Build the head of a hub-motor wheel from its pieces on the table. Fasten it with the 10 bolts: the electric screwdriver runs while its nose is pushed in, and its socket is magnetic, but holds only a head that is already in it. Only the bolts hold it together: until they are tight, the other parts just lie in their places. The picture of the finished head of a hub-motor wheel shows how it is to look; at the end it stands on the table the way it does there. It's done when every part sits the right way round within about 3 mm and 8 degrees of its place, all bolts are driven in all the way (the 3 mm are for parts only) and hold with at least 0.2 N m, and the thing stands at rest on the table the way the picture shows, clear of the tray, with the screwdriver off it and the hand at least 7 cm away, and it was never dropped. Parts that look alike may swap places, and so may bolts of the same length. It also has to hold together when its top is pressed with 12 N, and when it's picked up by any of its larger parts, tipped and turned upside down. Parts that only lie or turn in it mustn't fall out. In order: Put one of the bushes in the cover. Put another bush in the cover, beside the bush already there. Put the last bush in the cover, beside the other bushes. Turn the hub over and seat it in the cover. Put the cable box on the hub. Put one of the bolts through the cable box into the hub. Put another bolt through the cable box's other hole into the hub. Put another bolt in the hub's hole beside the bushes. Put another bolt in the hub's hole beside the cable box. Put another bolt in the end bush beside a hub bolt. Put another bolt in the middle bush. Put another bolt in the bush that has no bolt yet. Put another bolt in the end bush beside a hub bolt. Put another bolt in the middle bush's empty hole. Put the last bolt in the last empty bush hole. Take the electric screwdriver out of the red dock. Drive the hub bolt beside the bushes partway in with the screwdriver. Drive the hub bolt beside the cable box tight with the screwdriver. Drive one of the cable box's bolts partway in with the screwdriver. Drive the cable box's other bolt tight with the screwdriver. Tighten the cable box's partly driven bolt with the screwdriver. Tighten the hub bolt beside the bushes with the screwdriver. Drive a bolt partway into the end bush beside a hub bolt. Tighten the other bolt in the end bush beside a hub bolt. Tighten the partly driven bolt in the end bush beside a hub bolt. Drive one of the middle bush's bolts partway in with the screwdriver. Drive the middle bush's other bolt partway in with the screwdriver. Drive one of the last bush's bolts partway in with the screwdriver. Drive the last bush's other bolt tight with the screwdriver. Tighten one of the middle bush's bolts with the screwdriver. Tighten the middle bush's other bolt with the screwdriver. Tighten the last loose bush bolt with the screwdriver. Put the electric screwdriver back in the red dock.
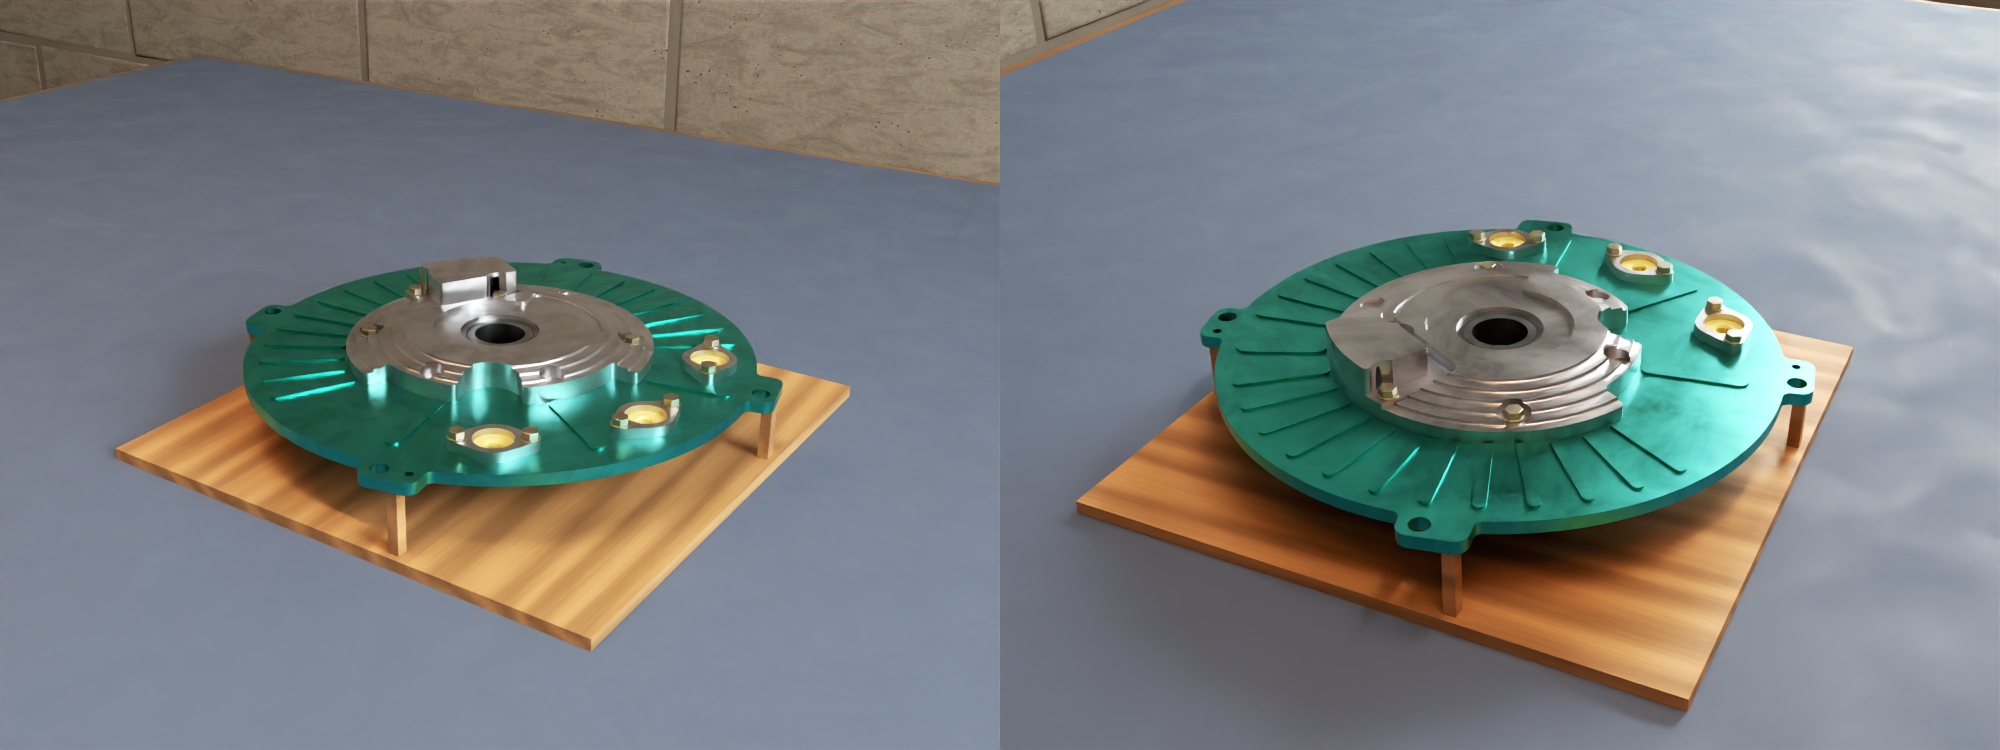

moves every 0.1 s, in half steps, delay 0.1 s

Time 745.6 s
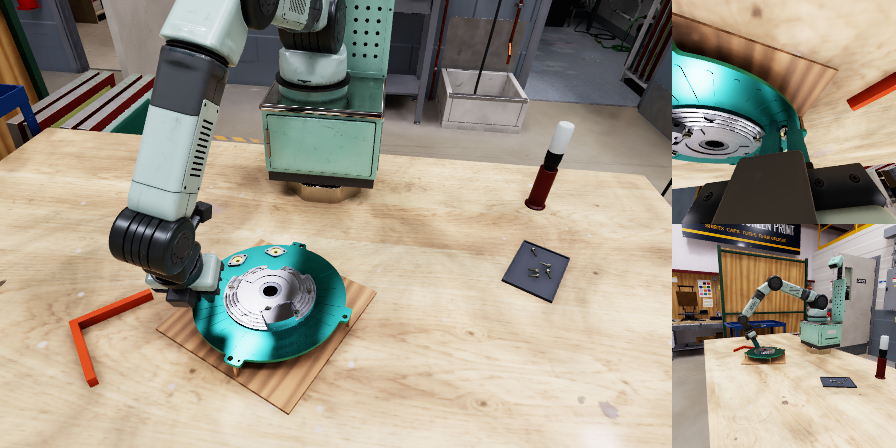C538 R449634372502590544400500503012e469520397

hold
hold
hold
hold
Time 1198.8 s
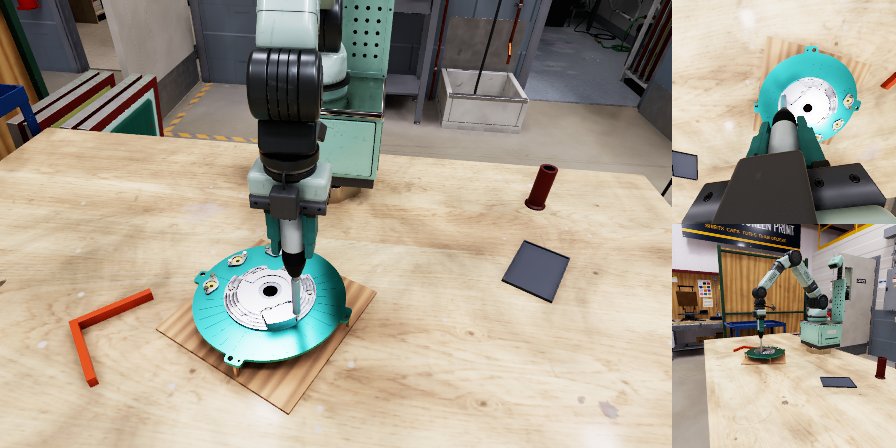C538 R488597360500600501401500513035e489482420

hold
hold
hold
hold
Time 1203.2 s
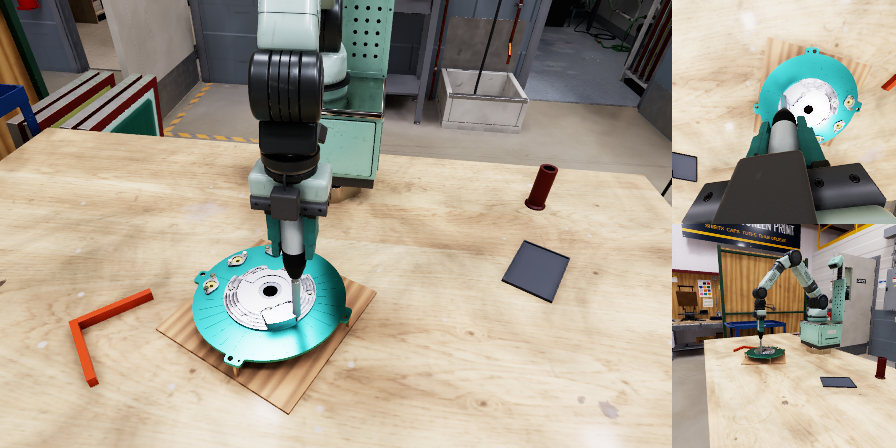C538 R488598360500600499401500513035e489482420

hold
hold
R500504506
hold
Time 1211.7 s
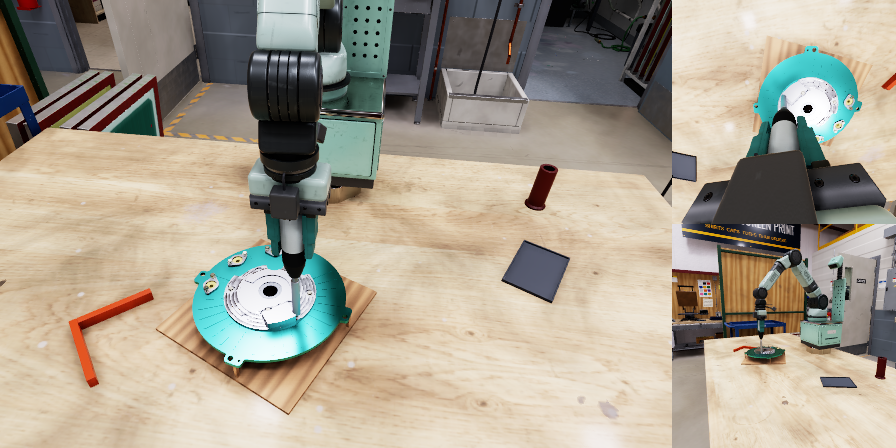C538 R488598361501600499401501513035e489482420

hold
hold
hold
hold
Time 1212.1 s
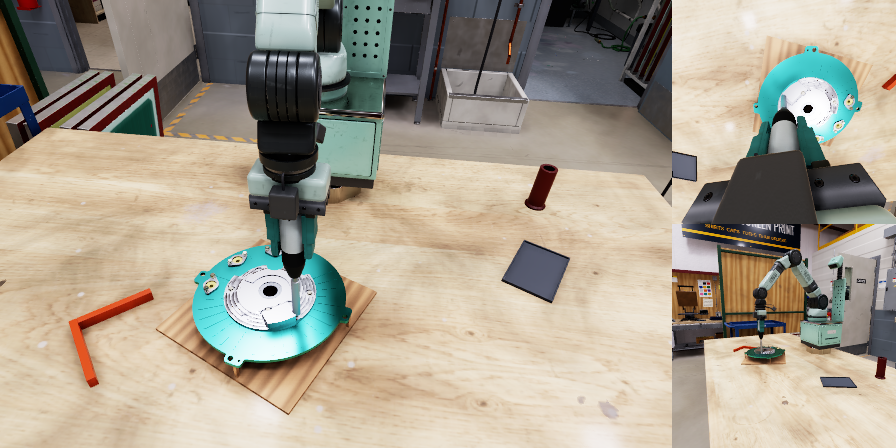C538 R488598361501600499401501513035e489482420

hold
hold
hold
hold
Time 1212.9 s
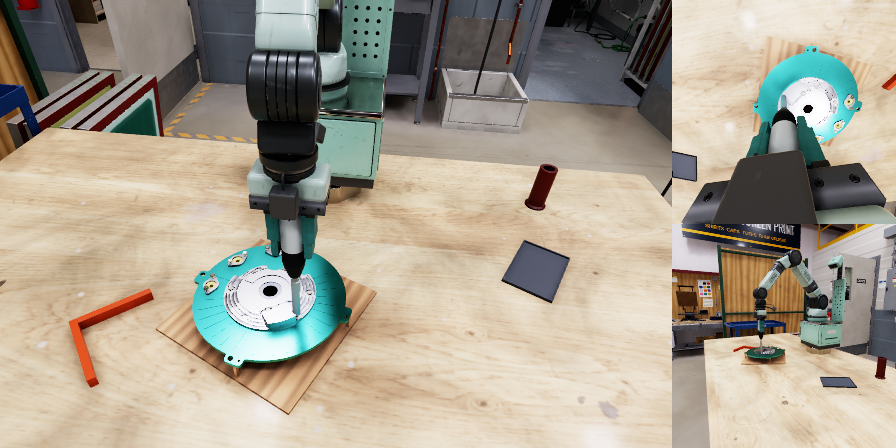C538 R488598361501600499401501513035e489482420

hold
R500506502
R502506500
hold
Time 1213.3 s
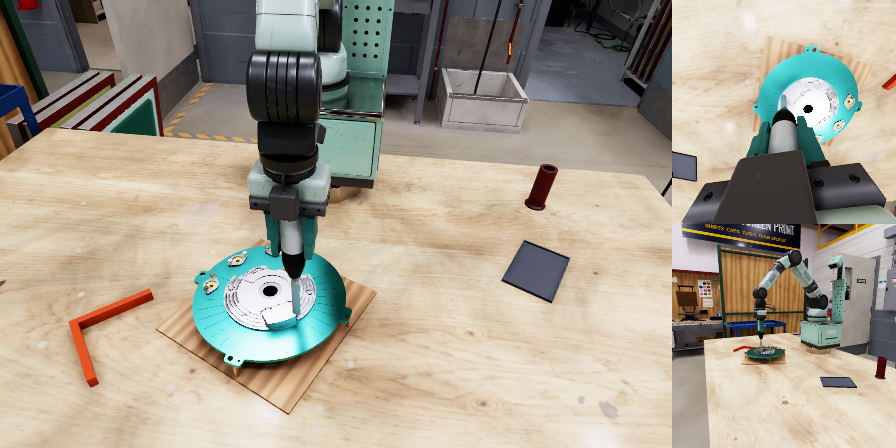C538 R488598361501600500401501513035e489482420

R500506502
R500508504
hold
hold
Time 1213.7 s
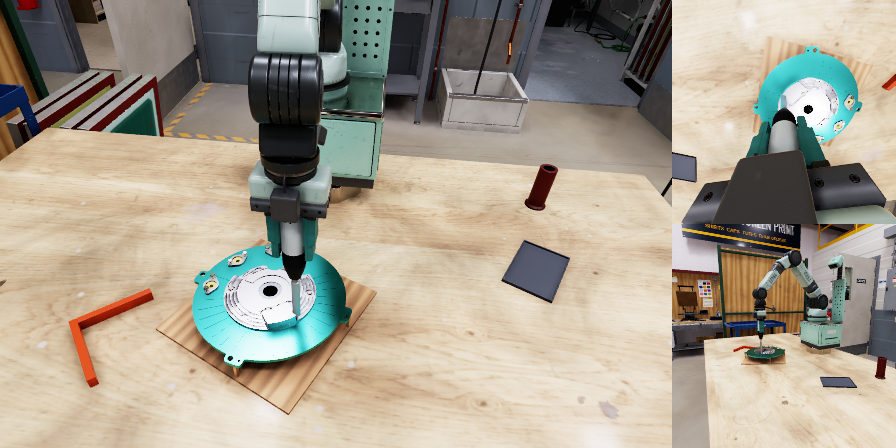C538 R488599361500600500401500513035e489483419

hold
hold
R500508504
hold
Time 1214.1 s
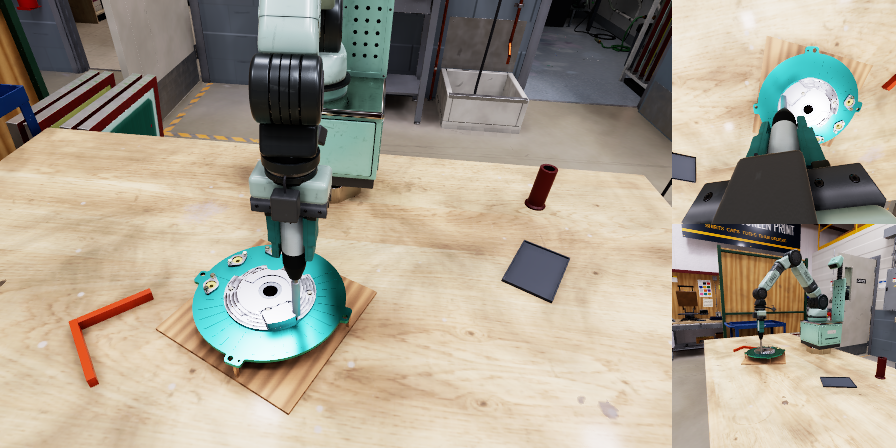C538 R488599361500600500401500513035e489483419

hold
hold
hold
hold
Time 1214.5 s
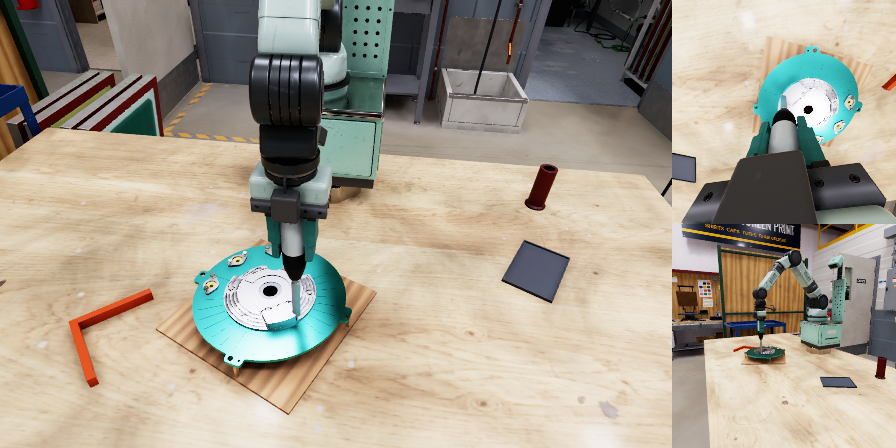C538 R488599361500600500401500513035e489483419

hold
hold
hold
hold
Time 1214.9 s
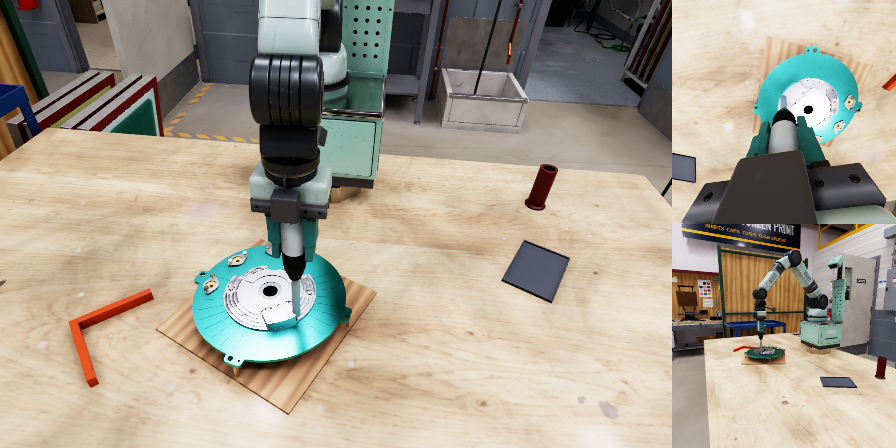C538 R488599361500600500401500513035e489483419

hold
hold
hold
hold
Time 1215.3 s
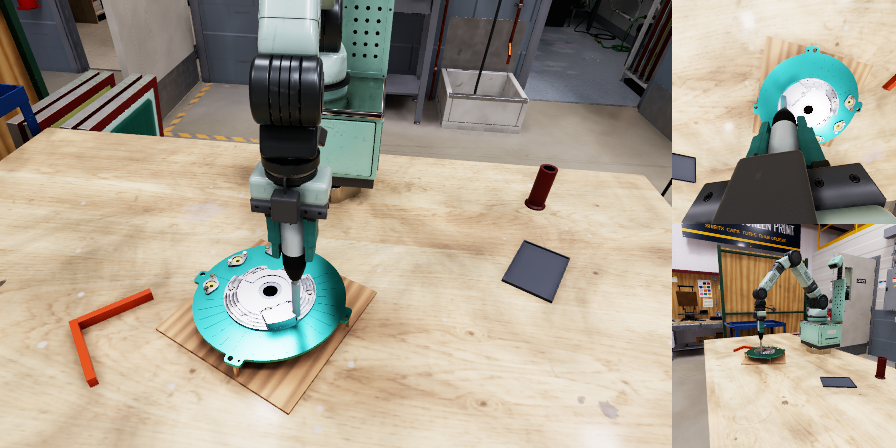C538 R488599361500600500401500513035e489483419

hold
hold
hold
hold
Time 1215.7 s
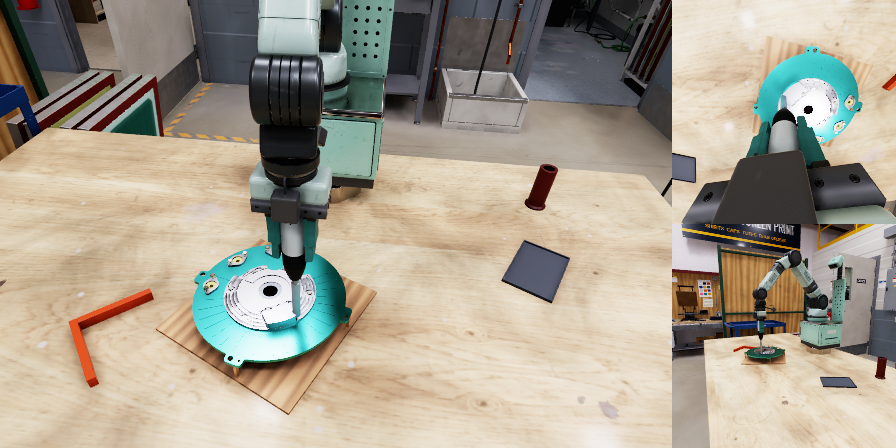C538 R488599361500600500401500513035e489483419

hold
hold
hold
hold
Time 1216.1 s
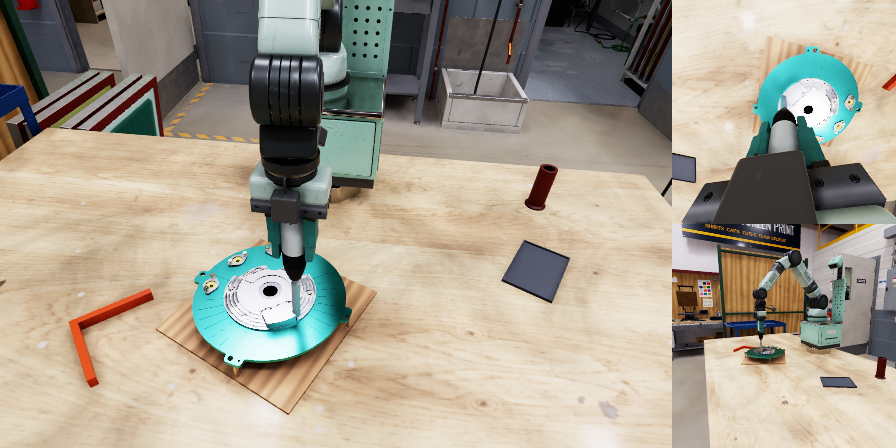C538 R488599361500600500401500513035e489483419

hold
hold
hold
hold
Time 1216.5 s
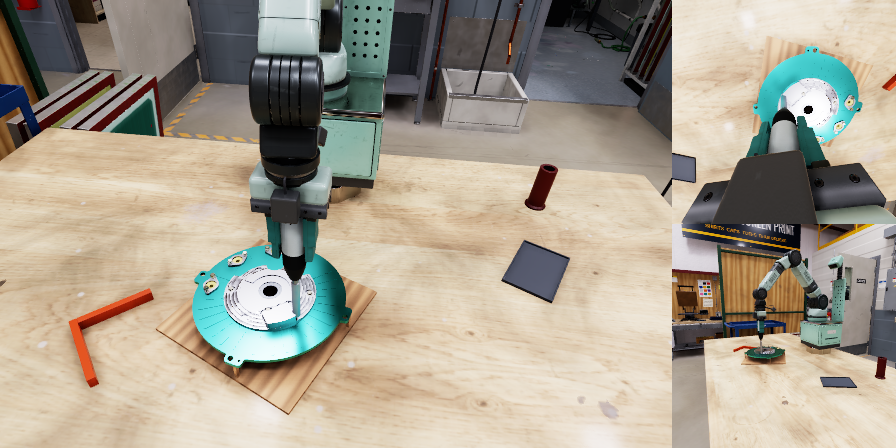C538 R488599361500600500401500513035e489483419

hold
hold
hold
hold
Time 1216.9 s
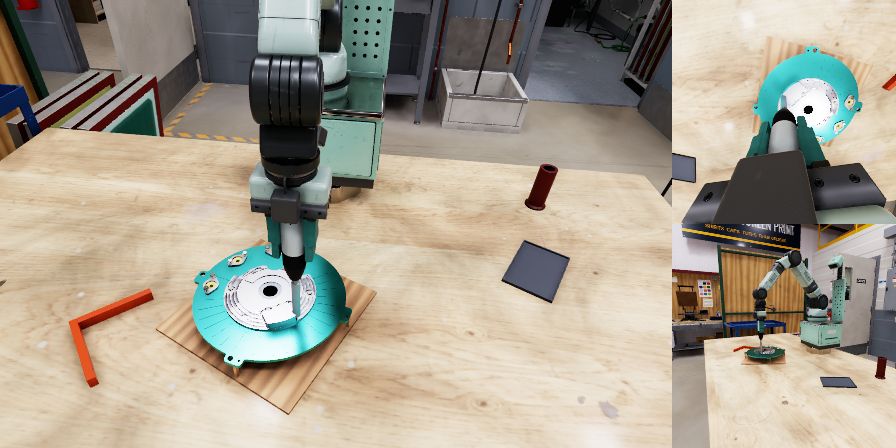C538 R488599361500600500401500513035e489483419

hold
hold
hold
hold
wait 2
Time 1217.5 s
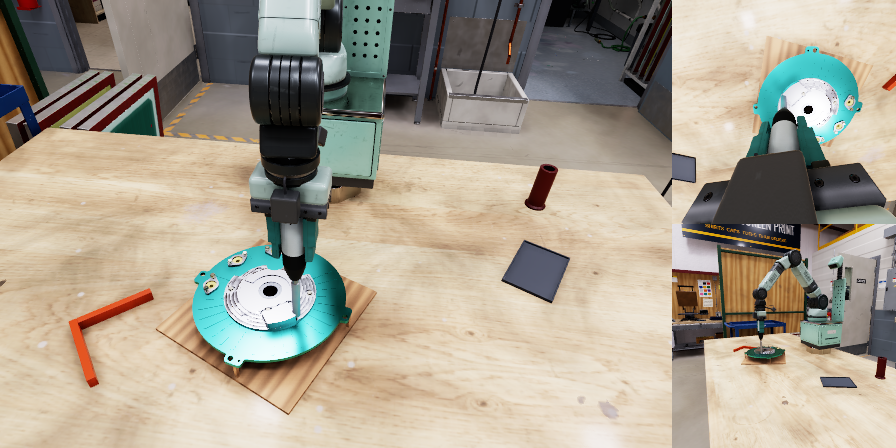C538 R488599361500600500401500513035e489483419

hold
hold
hold
hold
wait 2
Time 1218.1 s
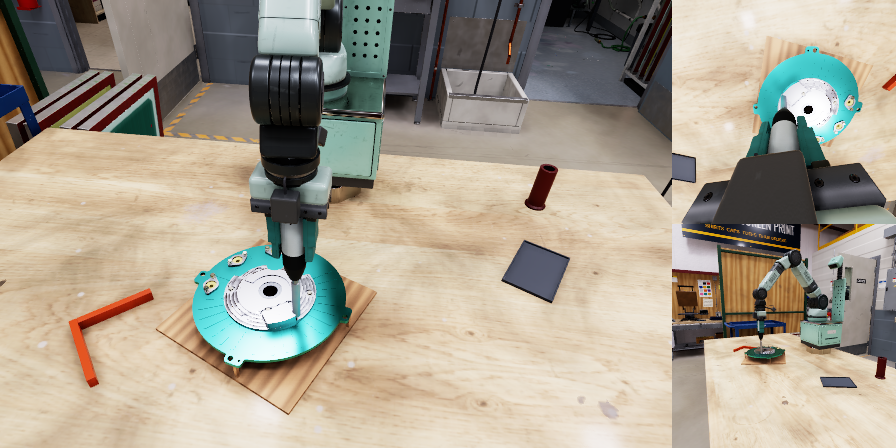C538 R488599361500600500401500513035e489483419

hold
hold
hold
hold
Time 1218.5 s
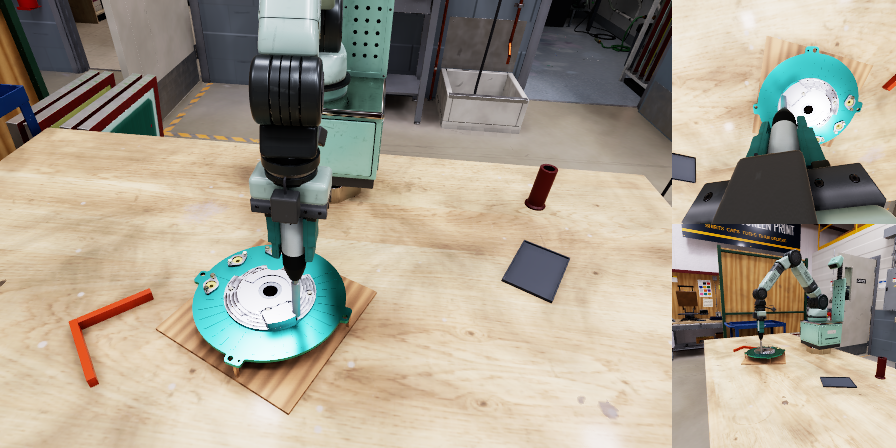C538 R488599361500600500401500513035e489483419

hold
hold
hold
hold
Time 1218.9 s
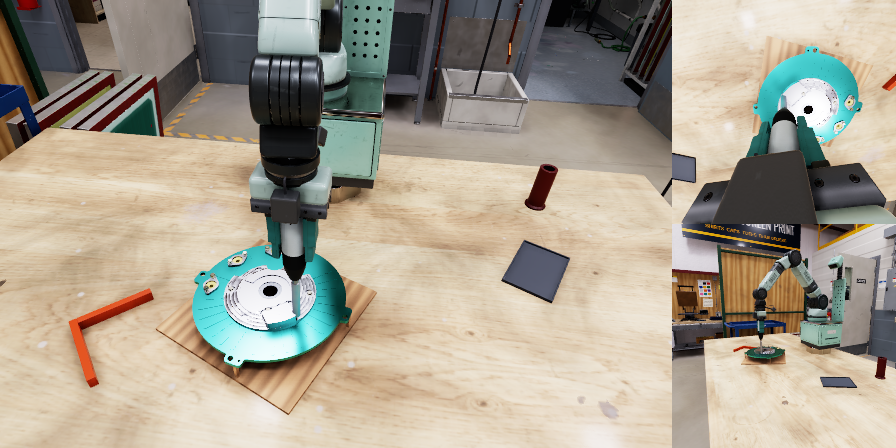C538 R488599361500600500401500513035e489483419

hold
hold
hold
R500508502
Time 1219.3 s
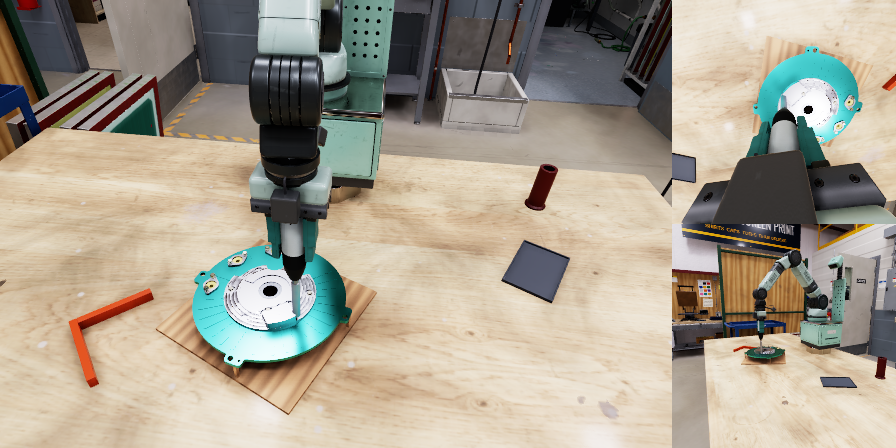C538 R488599361500600500401500513035e489483419

R500510502
hold
R500510504
hold
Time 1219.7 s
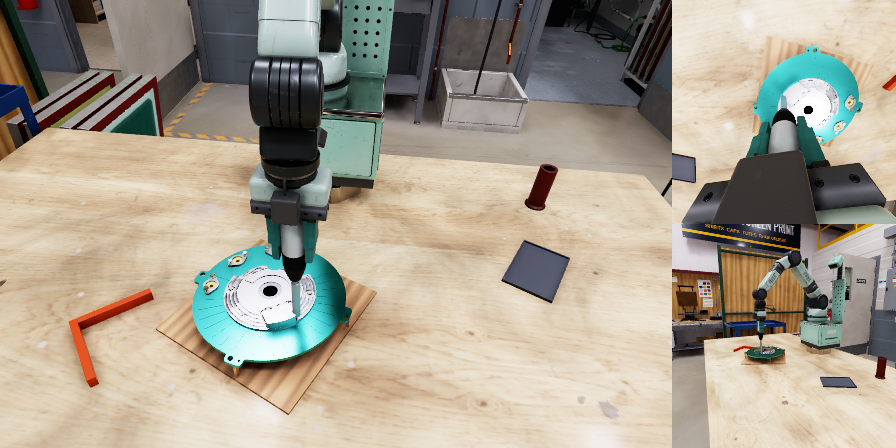C538 R488599360500600500401500513035e489483419

hold
R500510504
hold
hold
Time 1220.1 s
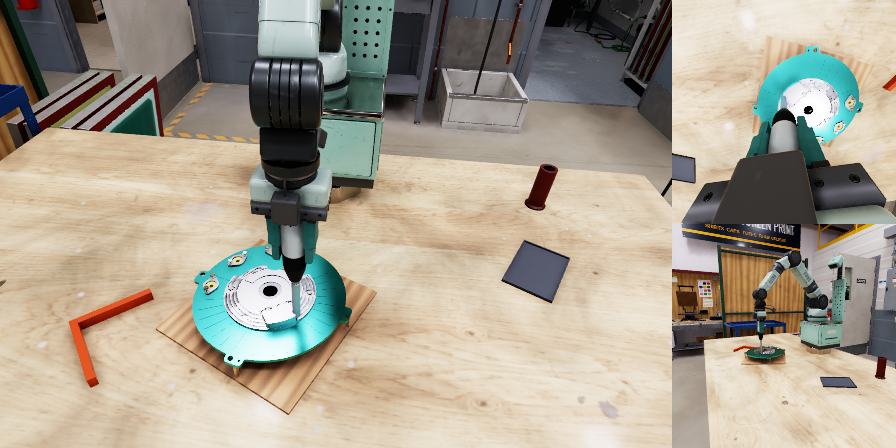C538 R488600360500600500401500513035e489483419

R500510504
hold
R500510504
R500512504
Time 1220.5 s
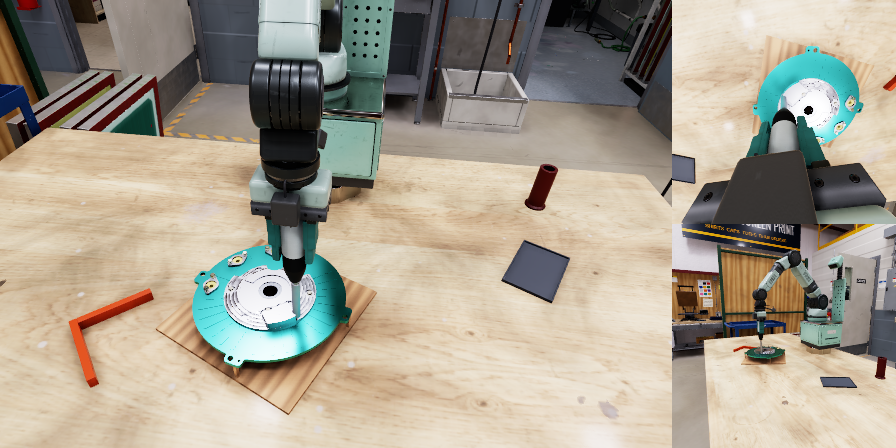C538 R488600360500600500401500513035e489483418

hold
hold
hold
hold
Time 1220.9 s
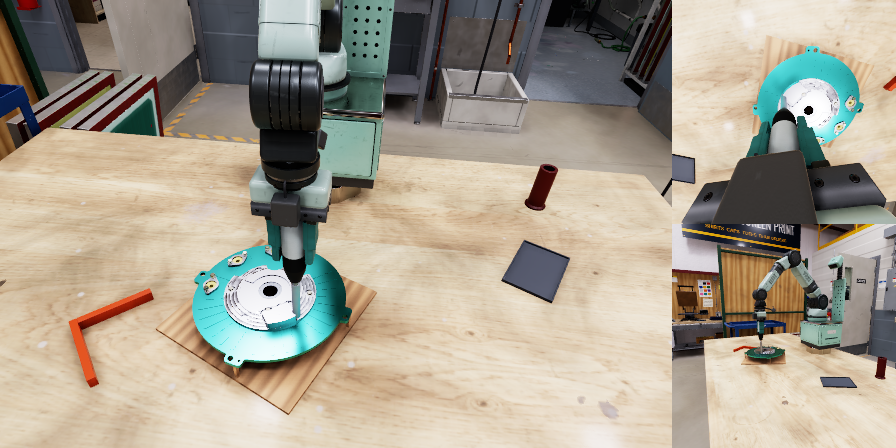C538 R488600360500600500401500513035e489483418

hold
hold
hold
R500512504
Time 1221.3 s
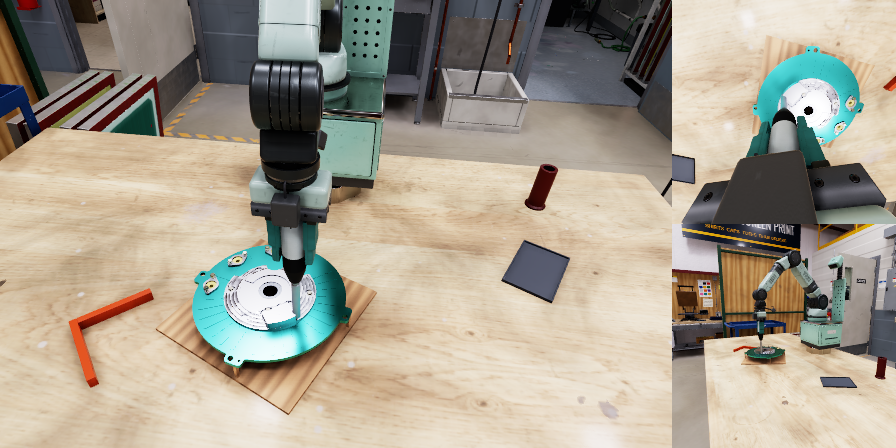C538 R488600360500600500401500513035e489484418

hold
hold
hold
hold
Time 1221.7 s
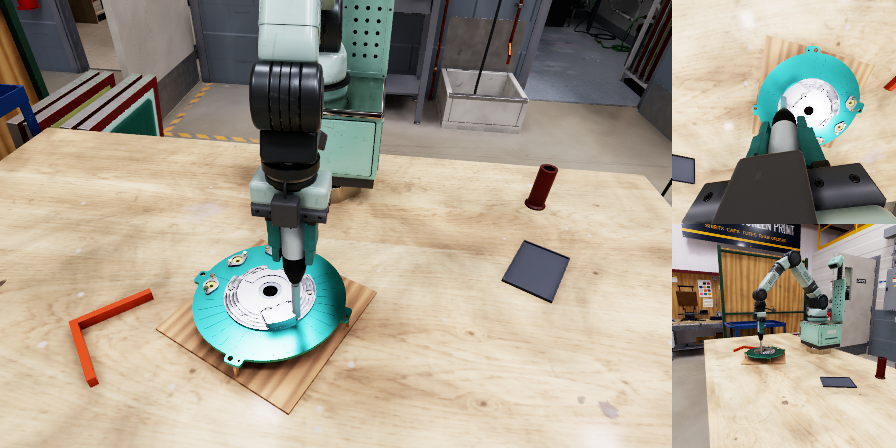C538 R488600360500600500401500513035e489484418

hold
hold
hold
hold
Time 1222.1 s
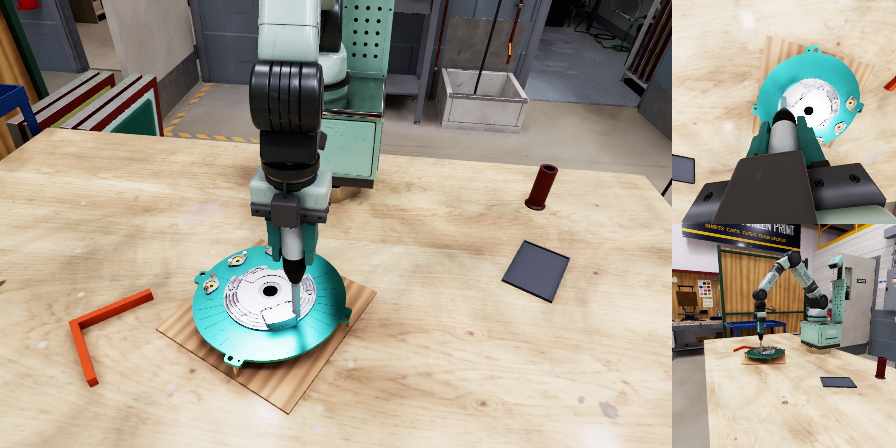C538 R488600360500600500401500513035e489484418

hold
hold
hold
hold
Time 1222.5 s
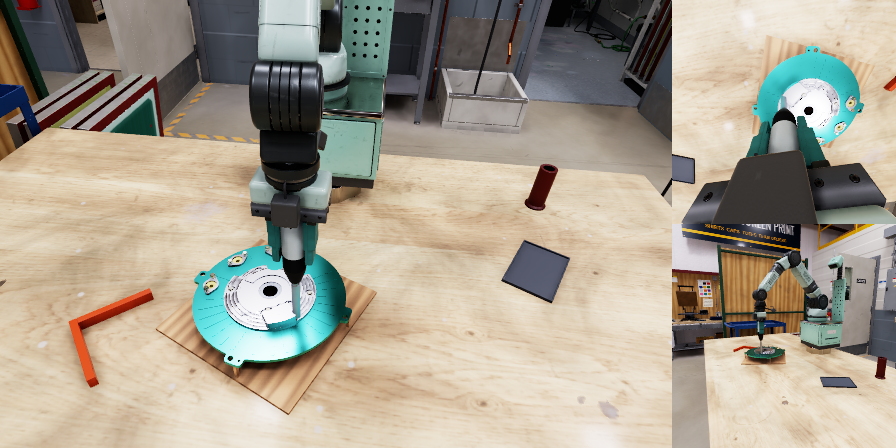C538 R488600360500600500401500513035e489484418

hold
hold
hold
hold
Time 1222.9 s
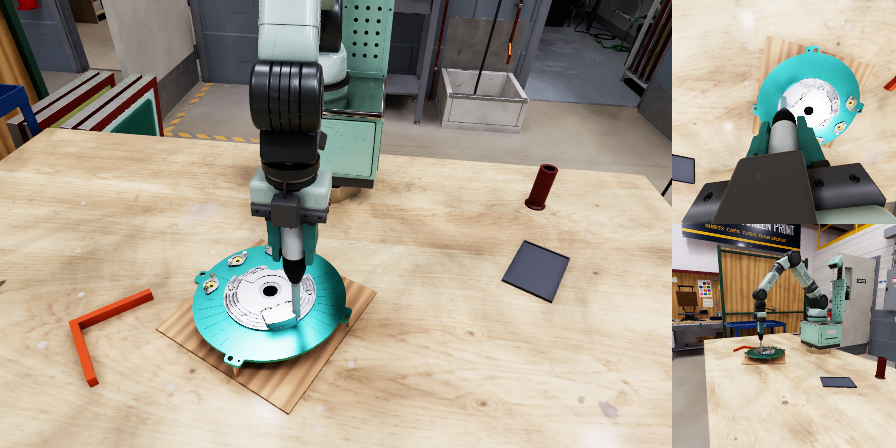C538 R488600360500600500401500513035e489484418

hold
hold
hold
hold
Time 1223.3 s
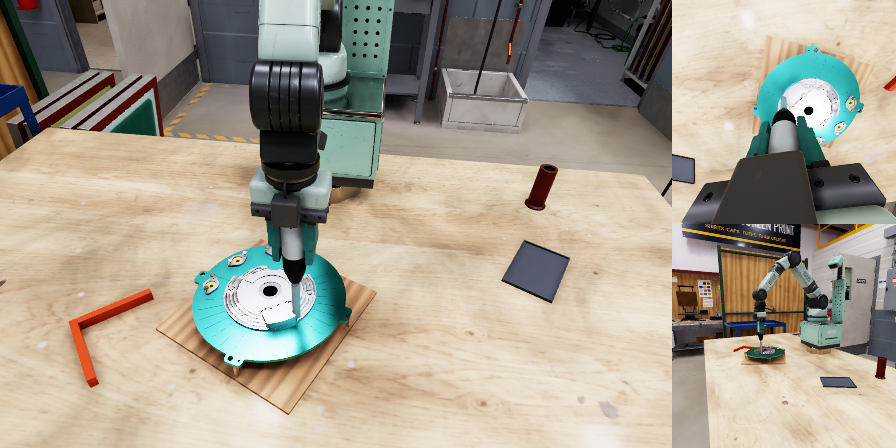C538 R488600360500600500401500513035e489484418

hold
hold
hold
R500508504
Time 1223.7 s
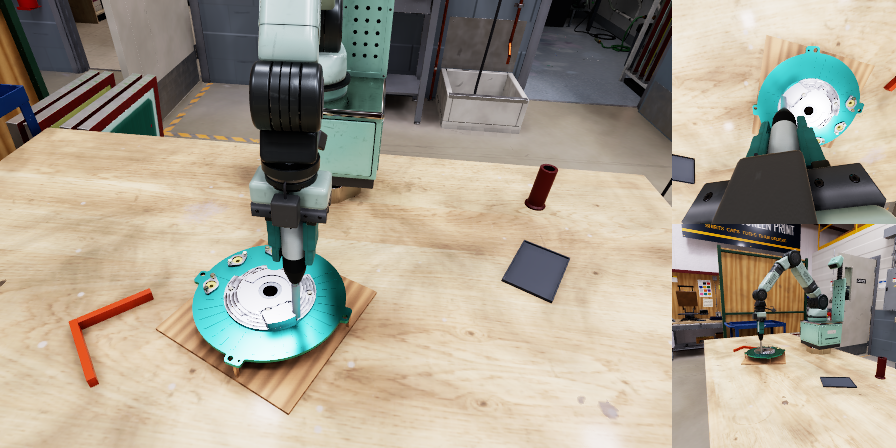C538 R488600360500600500401500513035e489484418

R500502504
R500492504
R498476504
R492466504
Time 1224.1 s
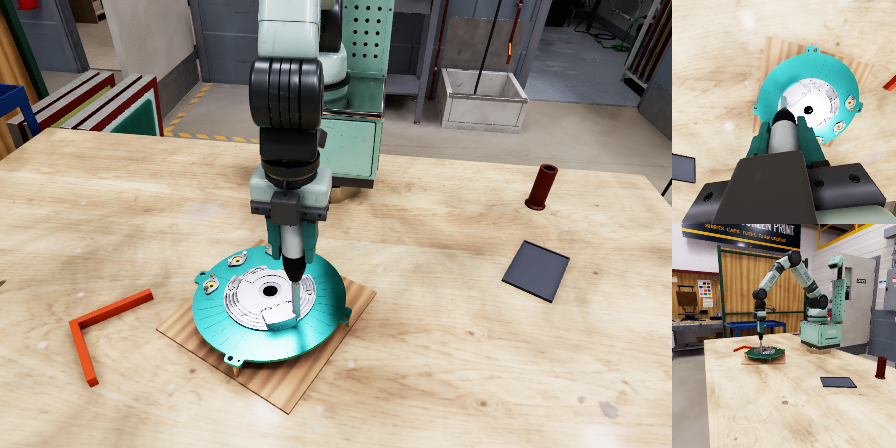C538 R488599361500600500401500513035e489483419

R474464504
R460476502
R458488503
R462498502
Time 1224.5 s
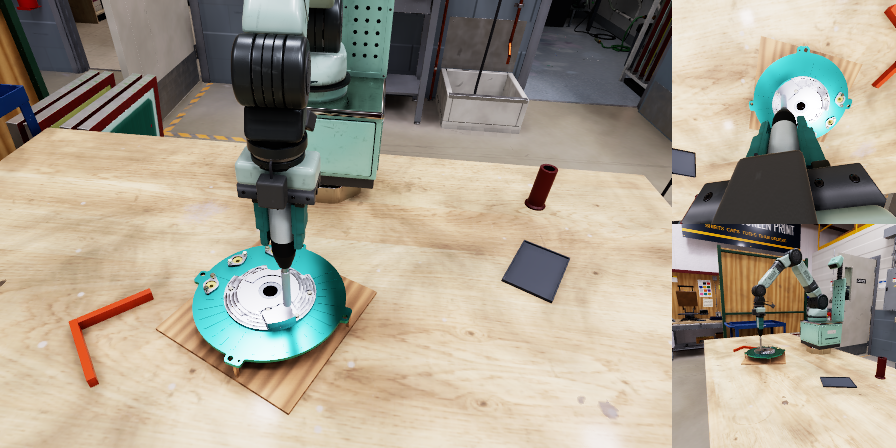C538 R484594362500600501401500513035e487480422

R470506502
R480508501
R490508501
hold
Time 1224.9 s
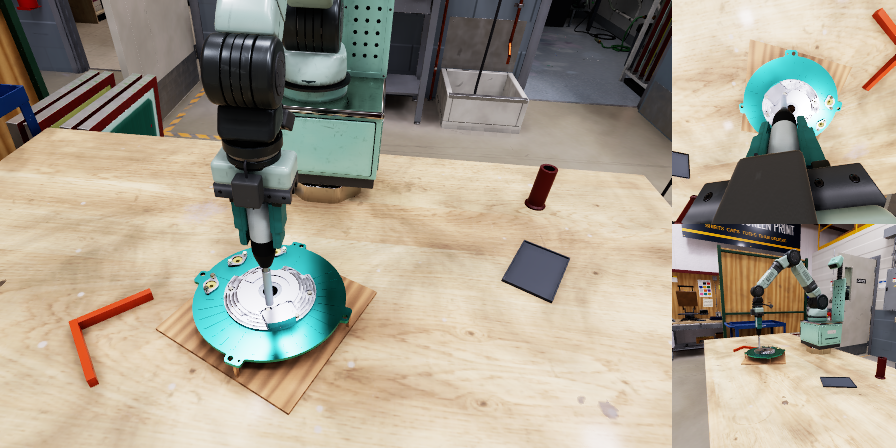C538 R477594362500600501401500513035e484481422

R500502500
hold
hold
hold
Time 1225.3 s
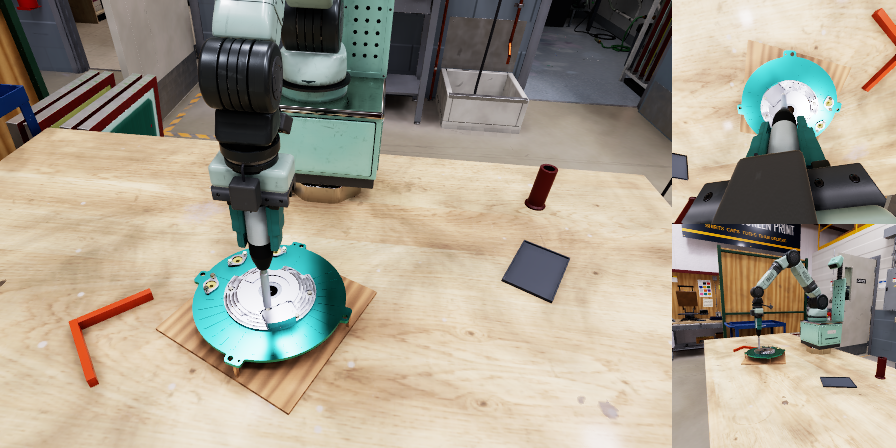C538 R477595362500600501401500513035e484481421

hold
hold
hold
hold
hold
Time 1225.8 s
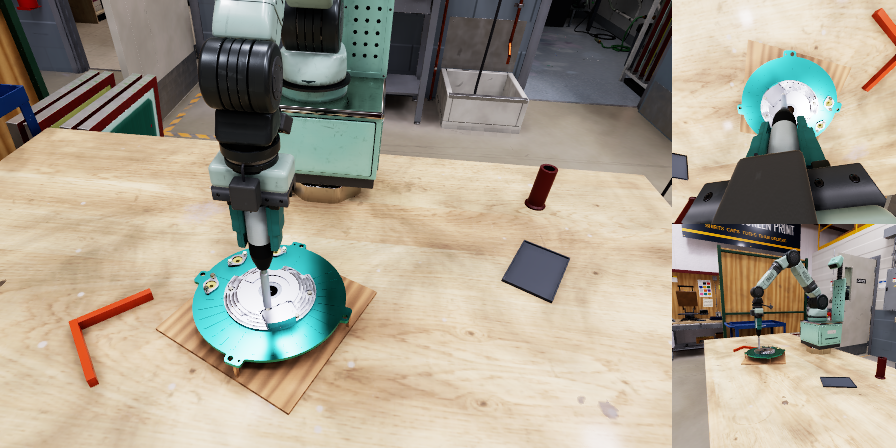C538 R477595362500600501401500513035e484481421

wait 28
R500504502
R500510502
R500512502
R500510500
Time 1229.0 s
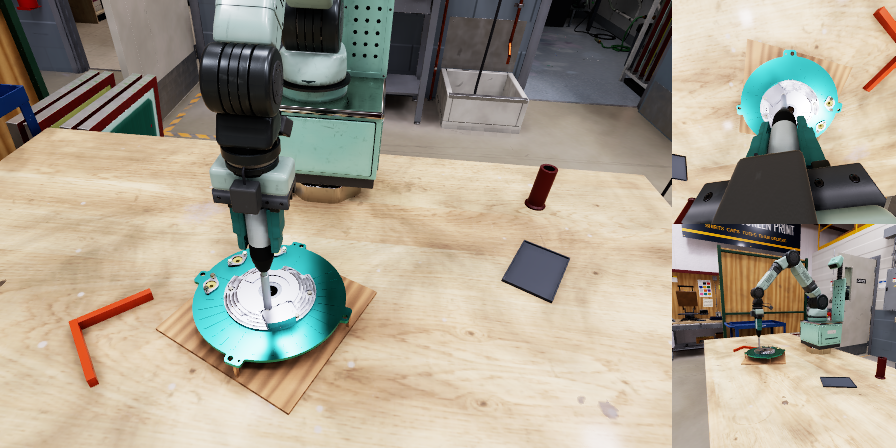C538 R477597362500600501401500513035e484482421

R500510500
R500512500
R500510500
hold
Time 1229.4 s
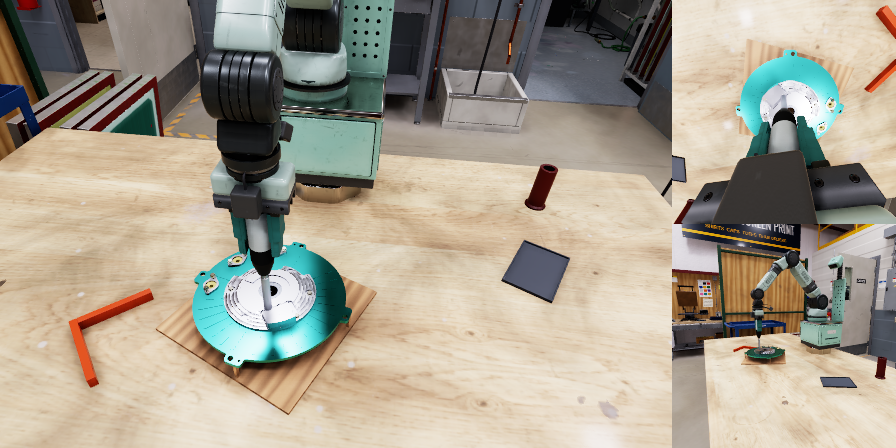C538 R477599362500600501401500513035e483483420

R500508502
hold
R500508502
hold
